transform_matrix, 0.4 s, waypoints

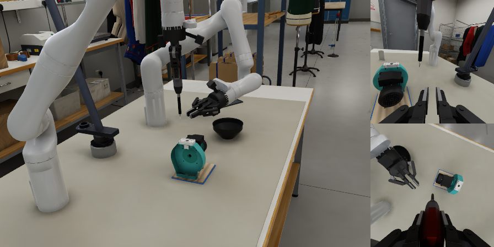R 332 53 346, 0 1 -100, 37 -93 -1, 30. L 341 150 157, -49 -85 -18, -87 47 14, 14. Camera 821 -890 605, -41 82 -39, 90 42 -6
right matrix: 0.929 0.369 0.000 0.332 0.369 -0.929 0.007 0.053 0.002 -0.006 -1.000 0.346; gripper: 0.030
left matrix: 0.034 -0.871 -0.490 0.341 -0.226 0.471 -0.853 0.150 0.974 0.140 -0.181 0.157; gripper: 0.014

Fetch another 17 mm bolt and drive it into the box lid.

right matrix: 0.995 0.103 -0.003 0.406 0.103 -0.995 0.007 0.003 -0.002 -0.007 -1.000 0.338; gripper: 0.000
left matrix: 0.325 -0.820 -0.471 0.377 -0.516 0.264 -0.815 0.215 0.793 0.508 -0.337 0.149
